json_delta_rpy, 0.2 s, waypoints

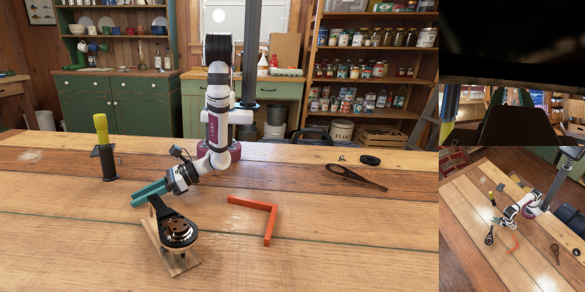R 338 -182 13, 36 -86 -38, 92 38 1, 24. Camera 861 99 395, -92 -10 -38, -12 99 1

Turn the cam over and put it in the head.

{"arm": {"grip": 0.16}}
